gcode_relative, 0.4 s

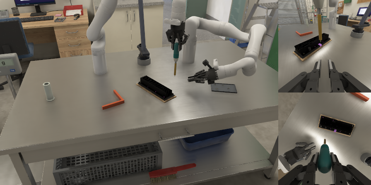R 412 92 283, 0 1 -100, -76 -65 -1, 31. L 445 192 81, -43 -83 -36, -89 46 1, 18. Camera 1579 -364 778, -82 17 -54, 21 98 -2

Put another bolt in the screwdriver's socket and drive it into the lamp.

T1 G91 G1 X-17.5 Y-80.4 Z-10.2 A0.1 B-0.4 C-3.4 S0.0
T2 G91 G1 X6.8 Y27.6 Z-1.4 A18.3 B-8.5 C13.2 S10.0
